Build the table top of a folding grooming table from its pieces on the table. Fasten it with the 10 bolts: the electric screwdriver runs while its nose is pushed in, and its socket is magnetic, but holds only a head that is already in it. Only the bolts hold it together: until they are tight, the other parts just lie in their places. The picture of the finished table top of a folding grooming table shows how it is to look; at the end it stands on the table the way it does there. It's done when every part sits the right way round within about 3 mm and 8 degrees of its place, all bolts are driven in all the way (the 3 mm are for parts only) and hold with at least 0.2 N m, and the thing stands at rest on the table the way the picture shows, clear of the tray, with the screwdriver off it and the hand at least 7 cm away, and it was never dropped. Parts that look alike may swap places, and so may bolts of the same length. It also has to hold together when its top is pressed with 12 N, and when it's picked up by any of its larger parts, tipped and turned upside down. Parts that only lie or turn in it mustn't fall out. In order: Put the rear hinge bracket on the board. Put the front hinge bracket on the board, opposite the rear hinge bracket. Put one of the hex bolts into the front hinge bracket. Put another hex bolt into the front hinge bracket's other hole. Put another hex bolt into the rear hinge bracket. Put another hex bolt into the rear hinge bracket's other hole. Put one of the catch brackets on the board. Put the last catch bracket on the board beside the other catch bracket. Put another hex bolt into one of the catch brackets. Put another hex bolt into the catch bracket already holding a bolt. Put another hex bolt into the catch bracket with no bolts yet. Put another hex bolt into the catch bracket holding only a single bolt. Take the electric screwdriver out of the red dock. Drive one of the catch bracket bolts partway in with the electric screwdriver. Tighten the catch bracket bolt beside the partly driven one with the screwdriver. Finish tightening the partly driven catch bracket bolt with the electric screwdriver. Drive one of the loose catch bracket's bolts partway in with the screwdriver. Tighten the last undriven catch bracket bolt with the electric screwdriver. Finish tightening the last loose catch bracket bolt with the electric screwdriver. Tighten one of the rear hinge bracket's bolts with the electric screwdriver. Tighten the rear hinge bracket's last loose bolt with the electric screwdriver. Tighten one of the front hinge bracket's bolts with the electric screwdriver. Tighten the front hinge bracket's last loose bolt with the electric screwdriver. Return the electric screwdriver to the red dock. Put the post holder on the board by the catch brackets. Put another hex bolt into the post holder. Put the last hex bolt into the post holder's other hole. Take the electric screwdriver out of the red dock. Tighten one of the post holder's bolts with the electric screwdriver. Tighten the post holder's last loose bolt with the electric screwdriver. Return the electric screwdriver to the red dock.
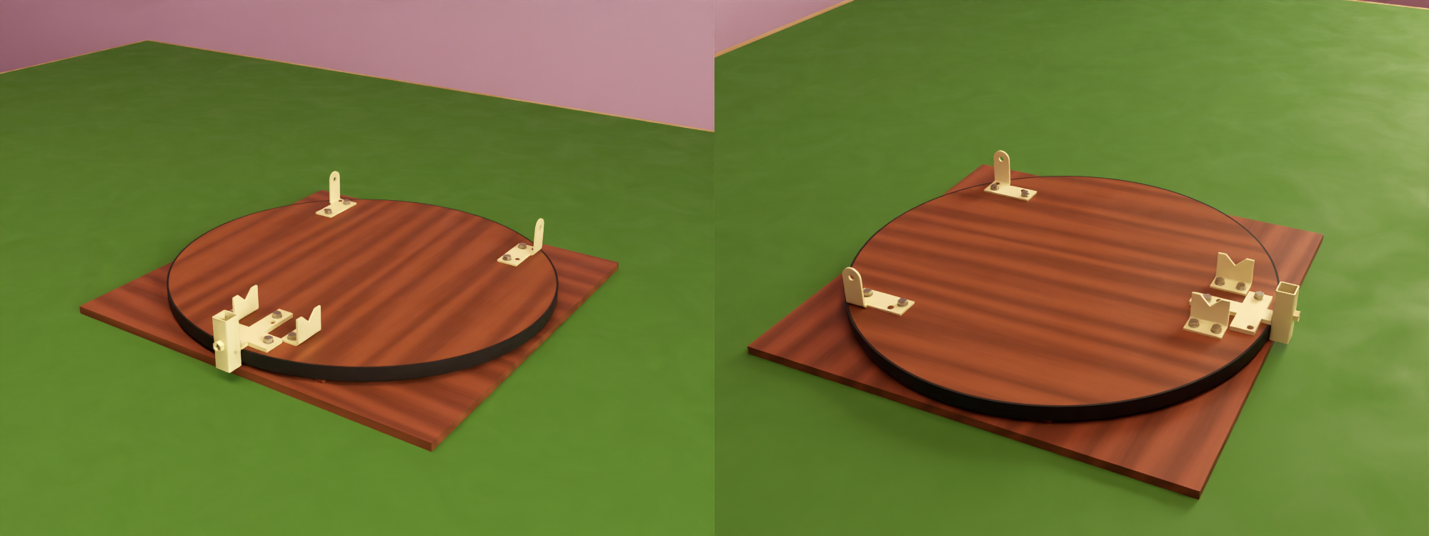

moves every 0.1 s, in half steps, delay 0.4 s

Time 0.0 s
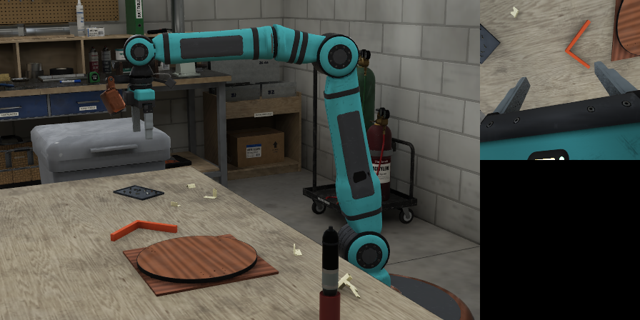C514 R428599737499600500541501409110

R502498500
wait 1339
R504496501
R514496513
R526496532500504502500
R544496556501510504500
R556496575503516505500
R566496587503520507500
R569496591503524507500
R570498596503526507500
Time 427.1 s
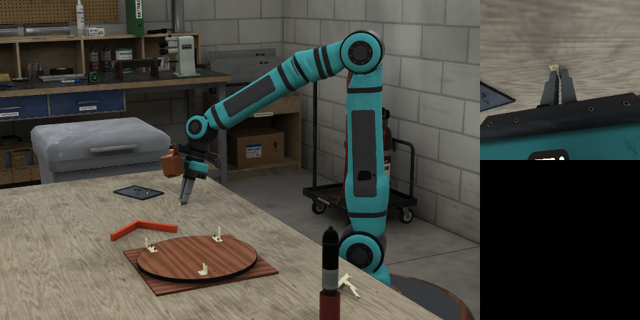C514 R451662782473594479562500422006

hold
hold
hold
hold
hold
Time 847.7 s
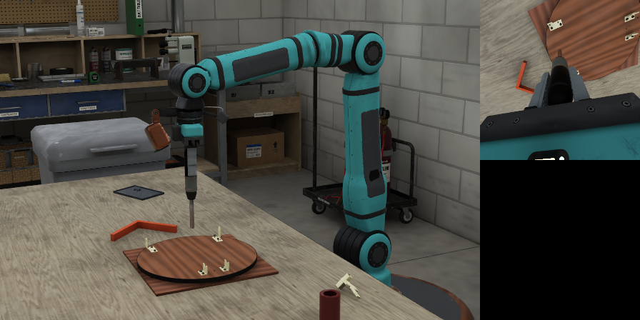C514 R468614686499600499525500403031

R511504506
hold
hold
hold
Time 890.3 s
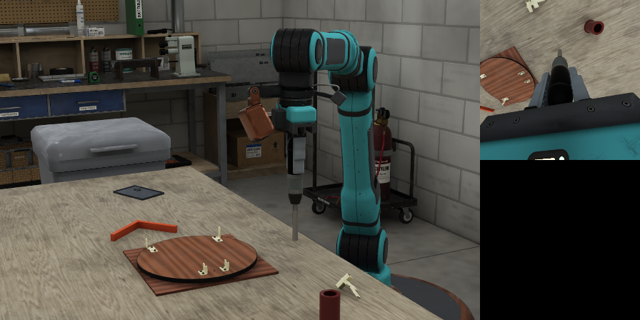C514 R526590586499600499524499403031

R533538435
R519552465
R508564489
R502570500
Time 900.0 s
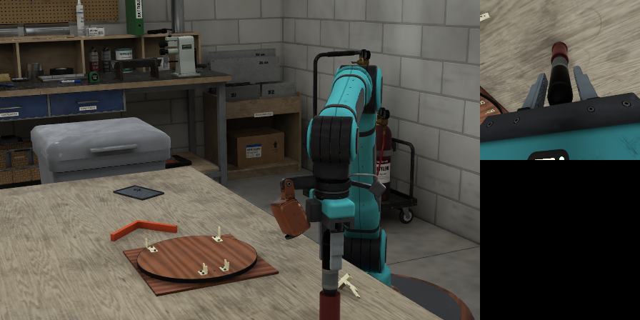C514 R539626558499600499525500403046

R500444502498502502500
R502414502493510503500
R504392503487516504500
R503378507485522505500
R502382519483526505500
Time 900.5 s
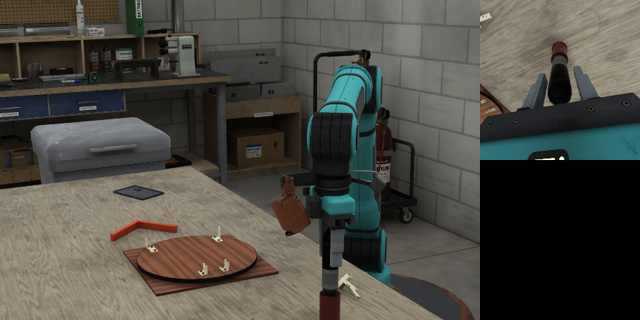C514 R539624558499600500524500403046

R510402543481528504500
R518428571479528502500
R528456595479528502500
R529480608479530502500
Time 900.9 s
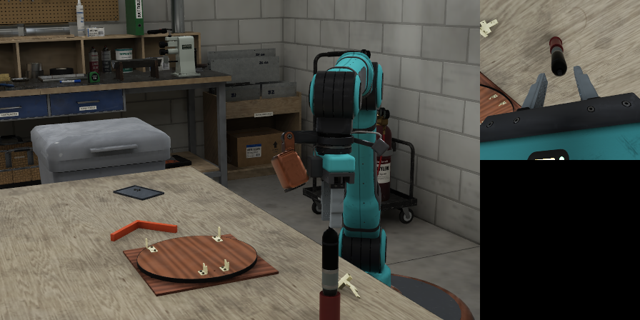C514 R539607559497600493516494401046

R530494614477530502500
R530500616478530500500
R530512616478530498500
R529528610476530497500
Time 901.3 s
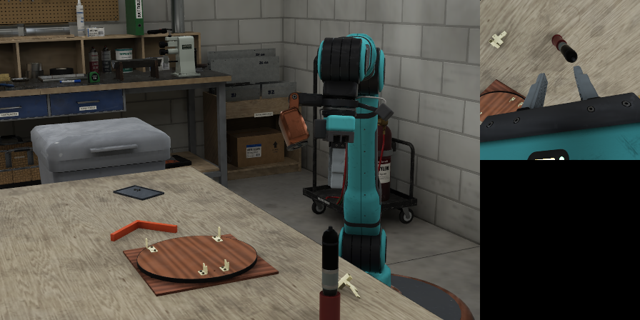C514 R543592572492598480496480402046

R529550602476530497500
R525568591476528497471
R521588576476528495500
R516600562477528493500
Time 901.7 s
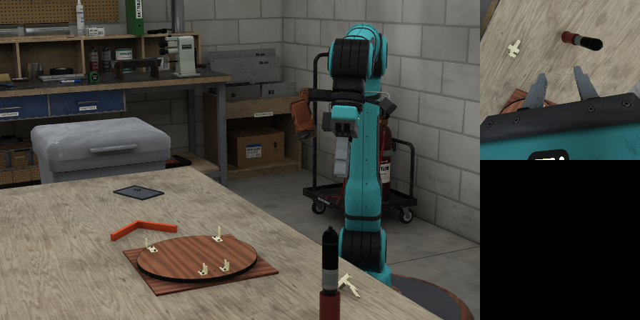C514 R548594593488594468477466409046

R513608547475526493500
R511610539475526493500
R509612535477524493500
R510612533477524491500
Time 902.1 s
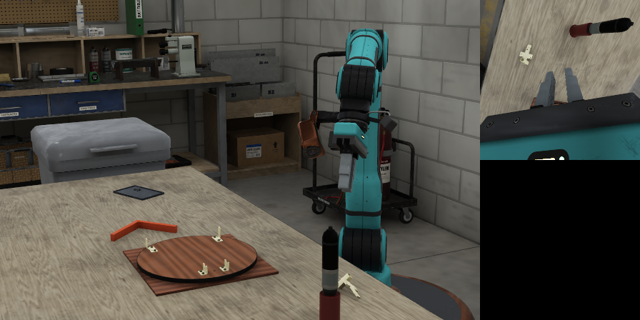C514 R552608609483588456460453422017

R508610530477522491500
R509604528479518492500
R507592524483514493500
R505576517487512495500
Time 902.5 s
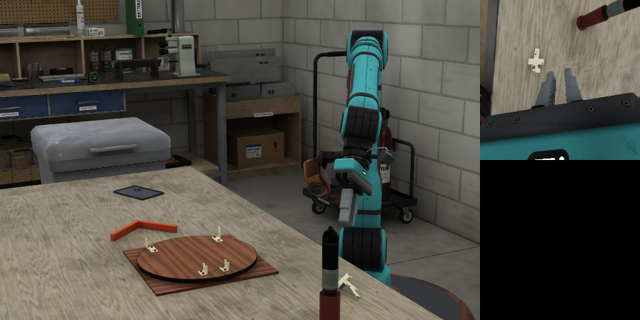C514 R554626615480582446447445436017

R500556508493508496500
R500540502
hold
R500506502
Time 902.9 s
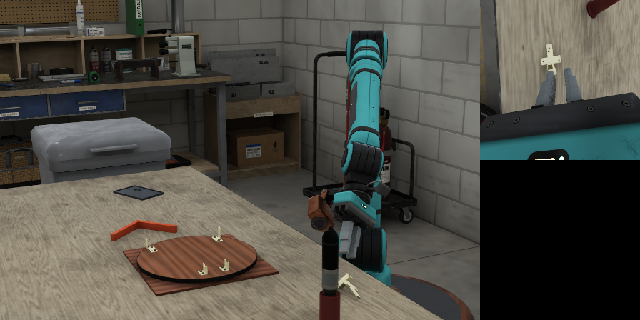C514 R556648620477575438436440452017

hold
hold
hold
hold
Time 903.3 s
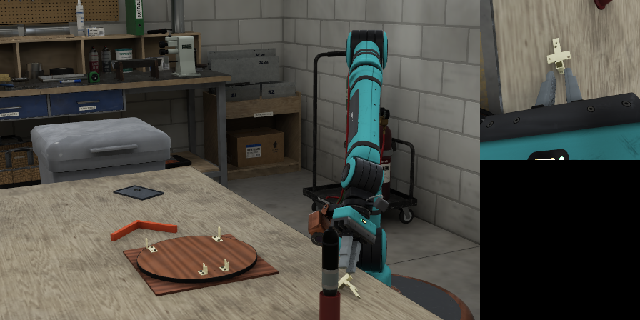C514 R556655620476574437434440455017

hold
R502498502498500500500
hold
hold
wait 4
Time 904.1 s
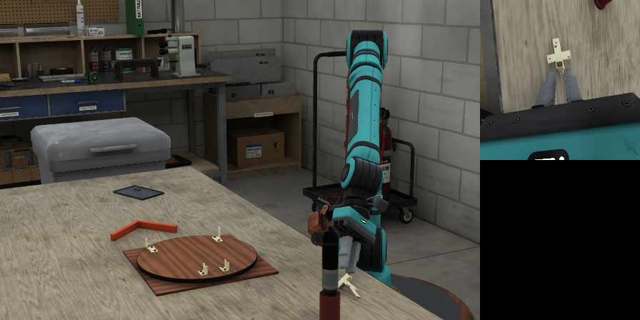C514 R556655620477573436434440455017

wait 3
R500498500
R495506493
R491516486500500502500
R489520484
R493516486
hold
R498500500
hold
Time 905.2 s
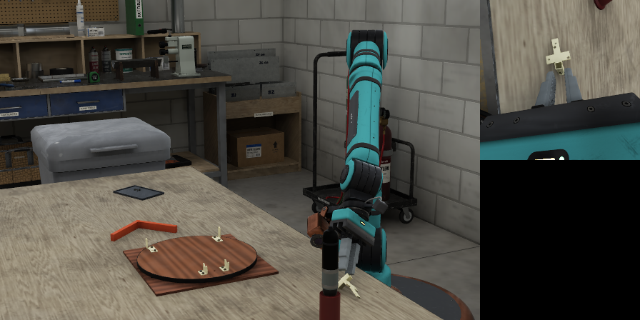C514 R555657619476573436434440455017

R500498502500500500483
hold
hold
hold
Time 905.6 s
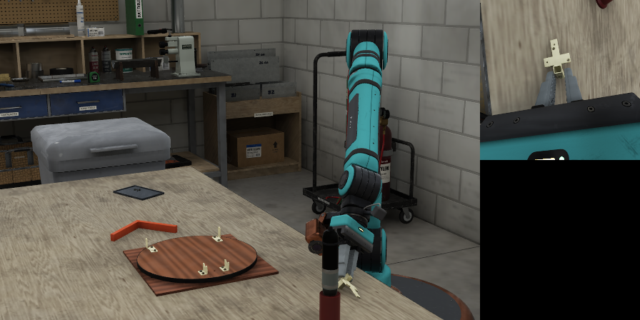C514 R554659617476573436434439455017

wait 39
R500494502502500500500
R498480502505500503500
R494464501511500508500
R490458500519500516500
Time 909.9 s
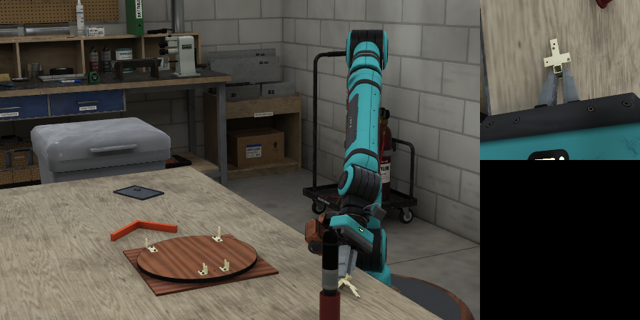C514 R554659617476573436434439455011

R485460501526500522500
R486466499532500523500
R485470501534500523500
R484474499534500523500
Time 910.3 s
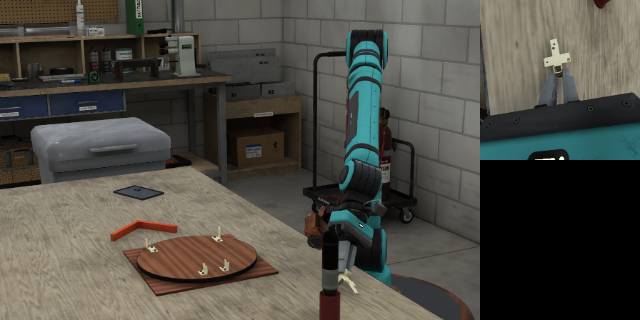C514 R553655617474575440436439452011

R482476498534498523500
R480478500534498523500
R479482502534498523500
R477484502534500523500
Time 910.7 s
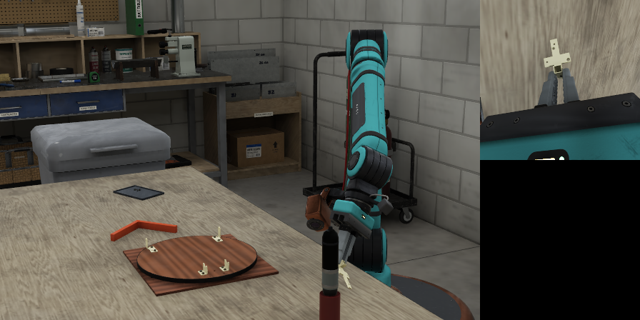C514 R550650617462581456445442440011

R476486499534500521500
R476488499536500522500
R475490501537500520500
R475492501537500520500
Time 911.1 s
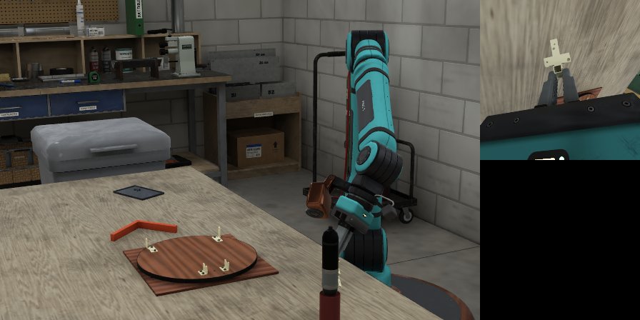C514 R546646616451583474454449427011

R473494501537500520500
R474496499537498520500
R472496498537500520500
R472498498537500520500
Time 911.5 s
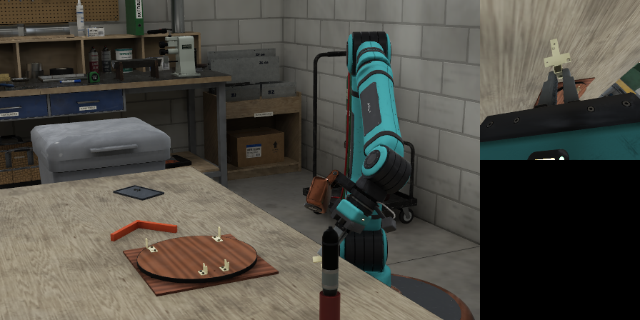C514 R542645616441580490460460417011

R470500498537500518500
R467502500537500518500
R465506499533502517500
R472510498524502513500
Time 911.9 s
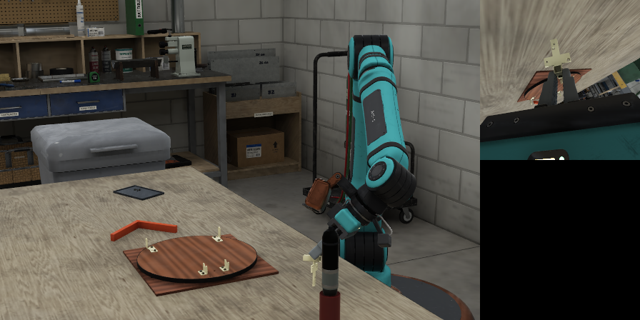C514 R536645616430571511464479409011

R480514500513500507500
R489510502
hold
R500498502500500500500
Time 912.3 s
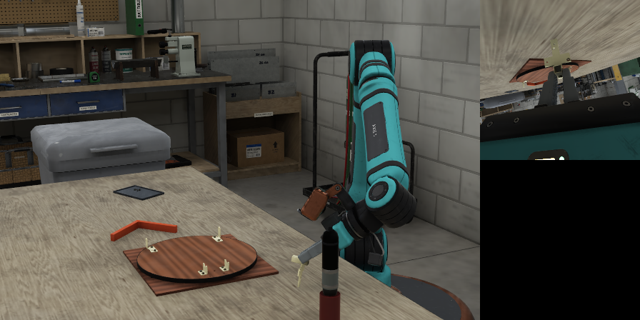C514 R529646615423559526465496406011

hold
hold
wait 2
R502498500500500500508
R504500501
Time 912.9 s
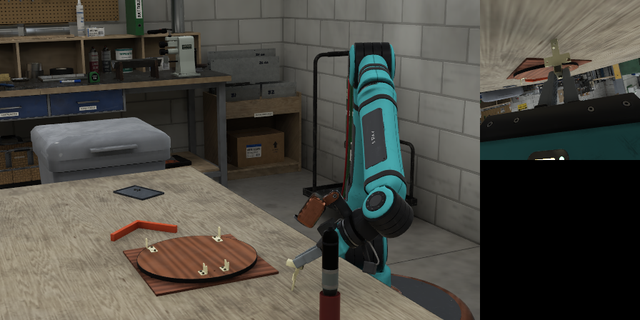C514 R527648615422557528465499406011

R508504500
R515504499
R519506496
R522508494500500500508
R522508494
R522508494
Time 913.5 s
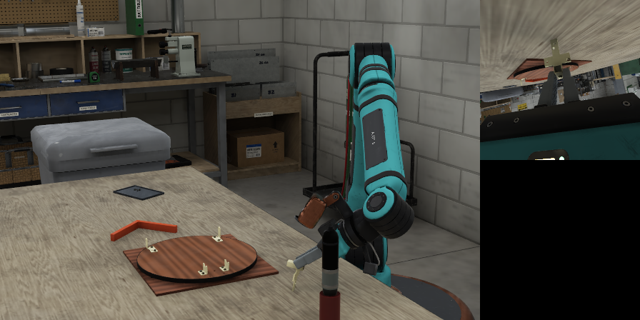C514 R528648615423557528465499406012

R521508496
R521510496
R521512496
R519514496
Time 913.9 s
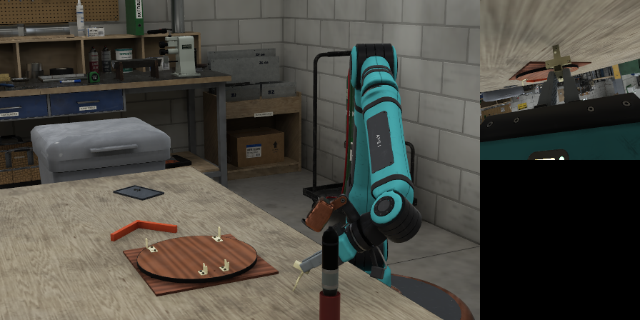C514 R532650613422556528466500406012

R517516495
R515516497
R515516497
R513516498
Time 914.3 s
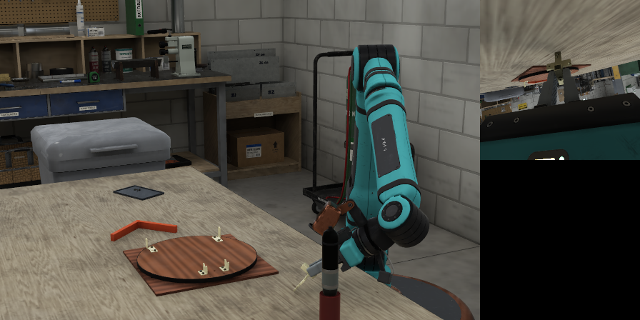C514 R535652612422556528466500406012

R513516498
R511518498
R511520498
R510520500
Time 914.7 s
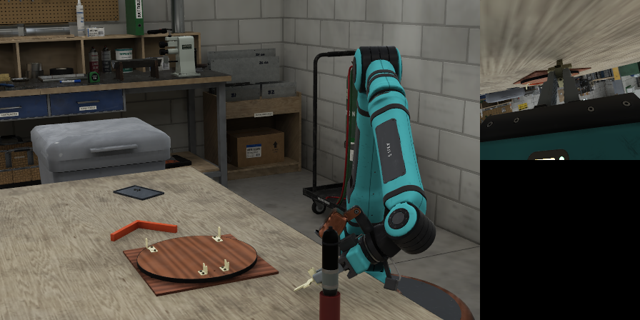C514 R538656611422556528465500406012

R508516500
hold
R502502500498502498500
R500500502
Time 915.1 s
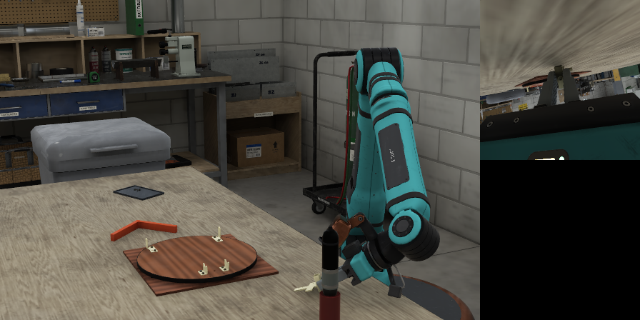C514 R540659610422556528465500406012

hold
hold
hold
hold
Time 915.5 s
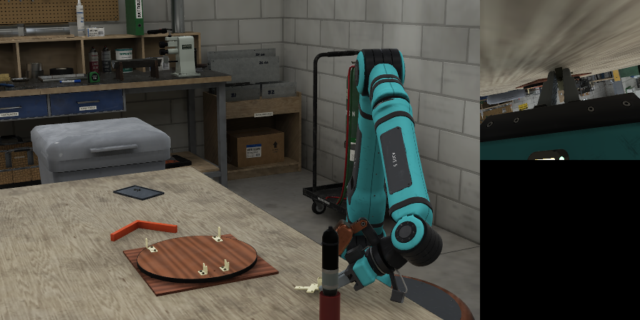C514 R541661610422556529465500406012

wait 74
R500500502500500498514
R500500502500500500505
R500498502500500500497
hold
R502496502500500500497
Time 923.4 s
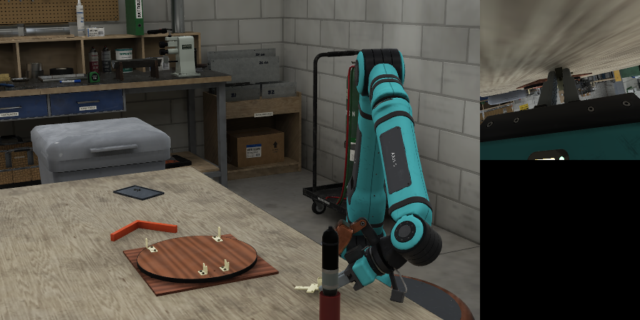C514 R541661610423556529465499406013

hold
R502496502
hold
hold
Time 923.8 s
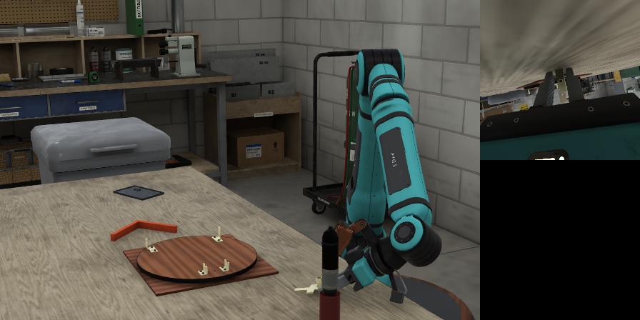C514 R541662610423556529465500406021

R508488500
R522476494
R528466491495500493503
R526464493491500482500
R517466497489500471497
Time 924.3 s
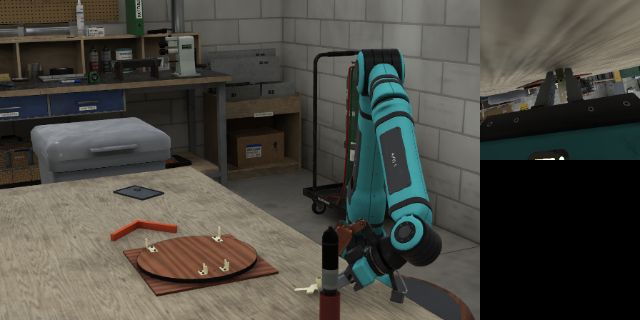C514 R541662610423556529465500406018

R509470498486500467500
R502476500485500464500
R497478504485500462496
R493480507487500463508
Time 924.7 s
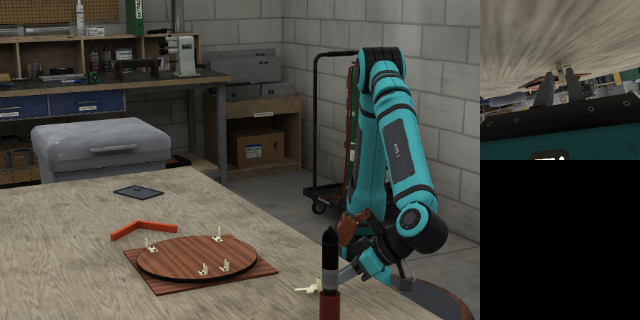C514 R546656608427562527465499406021

R489482506487500463500
R487486505485500462497
R488490508485500462500
R486492509485500462500
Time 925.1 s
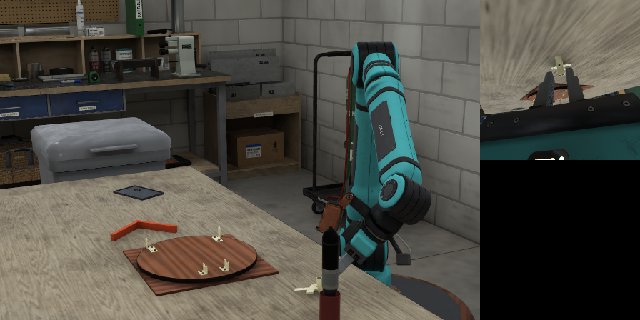C514 R546652608443580521465499407020

R486494509485500462500
R484498509485500462500
R484498511485500462500
R482506511488500469500
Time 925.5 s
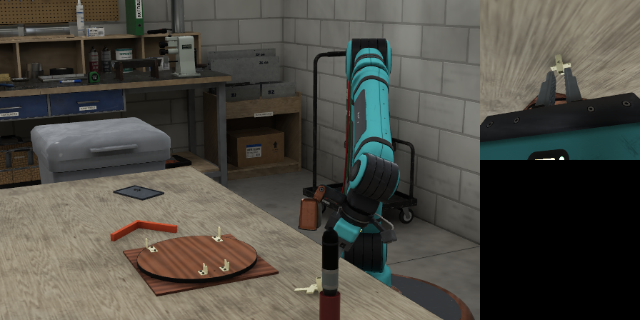C514 R543650609464592513464500407016

R484514509492500480500
R489516506496500491500
hold
R500500502498500500500
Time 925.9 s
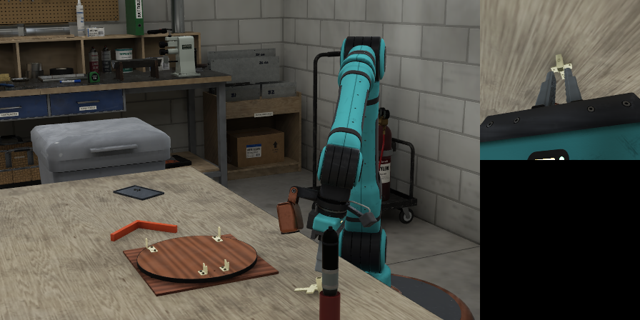C514 R540650610485599506464500407016

hold
hold
hold
hold
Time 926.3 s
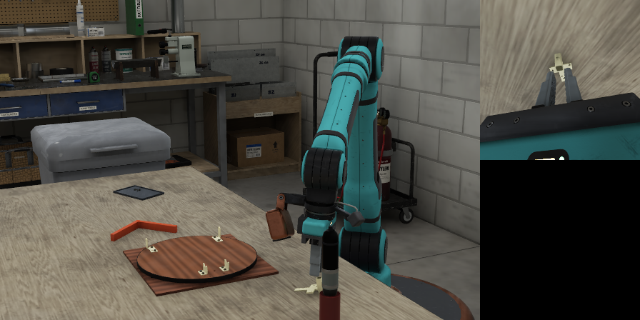C514 R538653611494600502464500407016

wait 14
R500504502
R500522502500500498500
R498536500
R498538500
R498526502
R499512504
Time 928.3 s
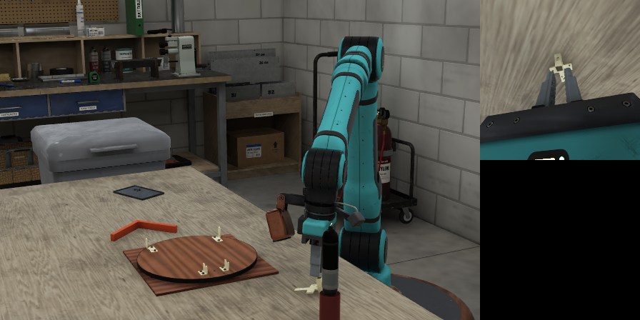C514 R538653611494600501464499407016

hold
hold
R500496502500500500484
hold
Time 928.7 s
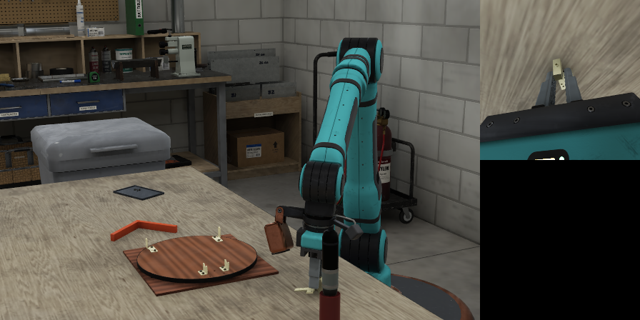C514 R537660611495600502464500407016

hold
hold
hold
hold
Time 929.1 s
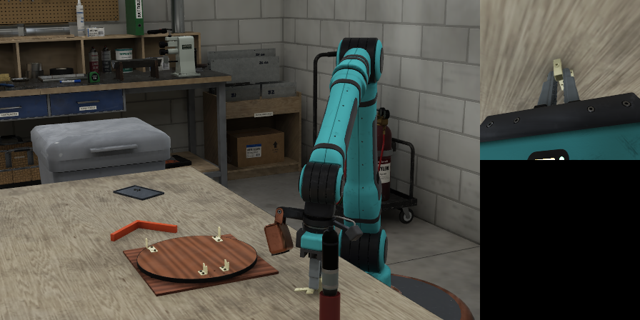C514 R537660611495600502464500407012

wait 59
R500494502
R495474503500504500500
R487454505502508500500
R461446513504520503500
R435452520507530504500
R417468526509538506500
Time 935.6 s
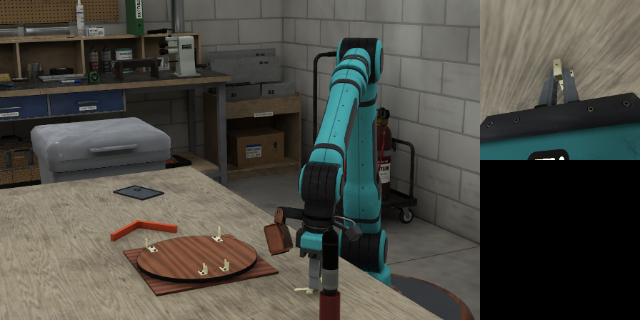C514 R537660611495600502464500407011

R412482529509540506500
R411490529509540508500
R411494529509542508500
R411496529510542510500
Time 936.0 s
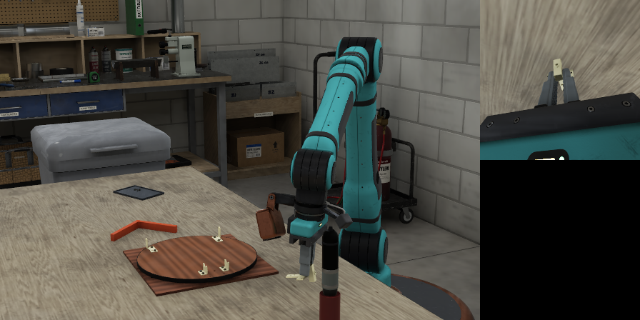C514 R530652613494600504454501411011

R411498529510542510500
R411500529510540512500
R409502529508538512500
R415504528506534511500
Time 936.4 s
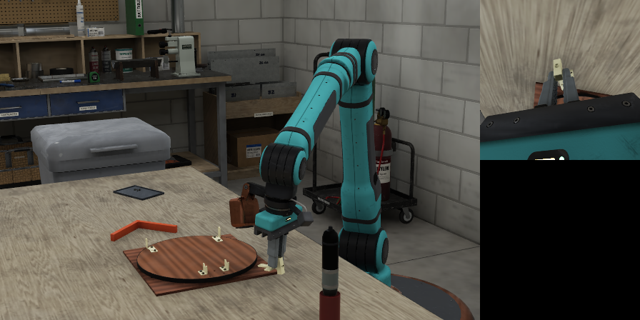C514 R514650618493599512432504426011

R422506525506530509500
R441510519505520507500
R462514515503510505500
R482510511
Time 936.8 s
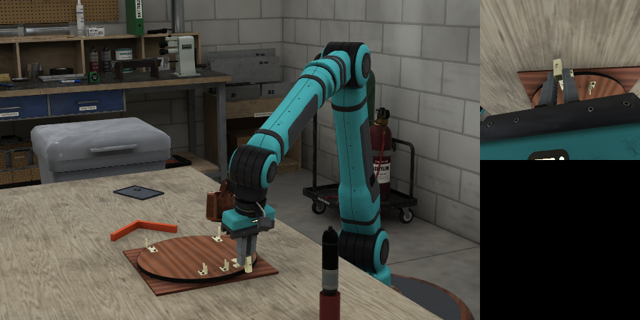C514 R497650623491598519415502447011

hold
hold
hold
hold
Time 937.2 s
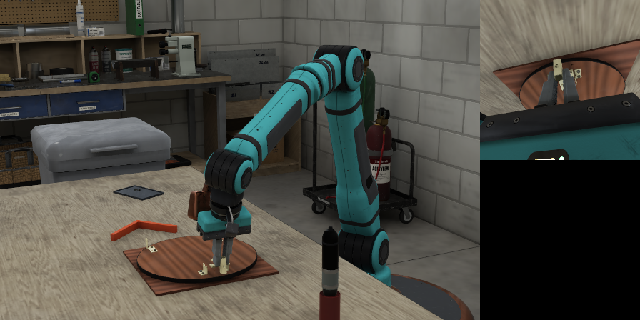C514 R485653626490597524408500460011

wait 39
R500502502
R500508500
R500514500
R500516500498500500500
R500514502
R502512502
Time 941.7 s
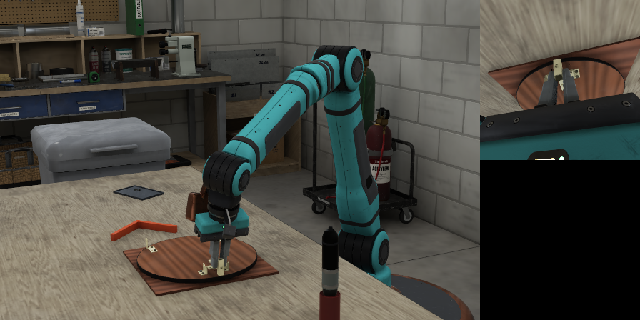C514 R484654627489597524408500460011

R502508502
hold
hold
hold
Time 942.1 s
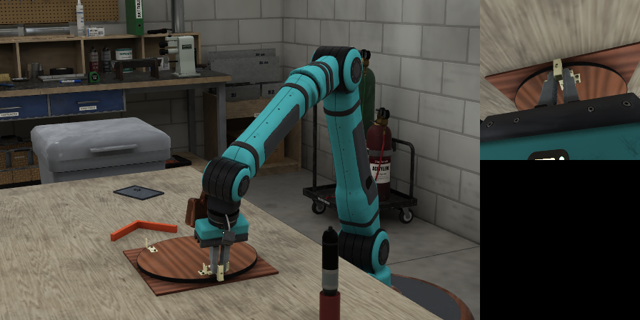C514 R484657627489597523408500460011

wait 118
R500500502500500500514
R500500502500500500505
hold
hold
